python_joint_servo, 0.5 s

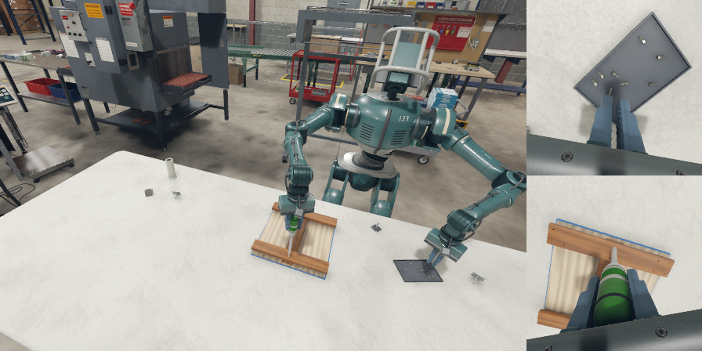R joints 89 23 -86 44 87 -91 -10, 633 -245 963, 1 1 -100, 50 -86 0, 31. L joints 65 50 -80 93 74 -81 10, 473 261 825, -1 -2 -100, -55 -84 2, 7. Torso joints 395. Base. Camera 1264 -148 1595, -78 -27 -56, -35 94 4
right.servo_j([1.546, 0.402, -1.500, 0.759, 1.511, -1.586, -0.169])
right.gripper.move(0.031)
left.servo_j([1.129, 0.875, -1.388, 1.631, 1.300, -1.415, 0.170])
left.gripper.move(0.007)
torso.move(0.395)
base.move(0.000, 0.000, 0.000)

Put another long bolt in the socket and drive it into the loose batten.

right.servo_j([1.548, 0.401, -1.498, 0.761, 1.511, -1.589, -0.167])
right.gripper.move(0.000)
left.servo_j([1.110, 0.864, -1.404, 1.614, 1.263, -1.394, 0.152])
left.gripper.move(0.009)
